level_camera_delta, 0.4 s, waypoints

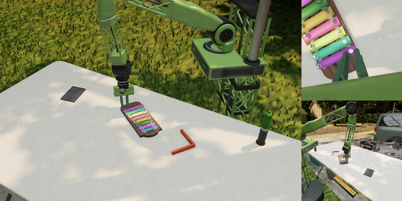R -138 1099 1419, 6 94 -35, -97 -3 -26, 18. Base. Camera 1123, 1 59 81, 100 -1 0

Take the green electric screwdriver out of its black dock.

R500498500500501500504 B500500500
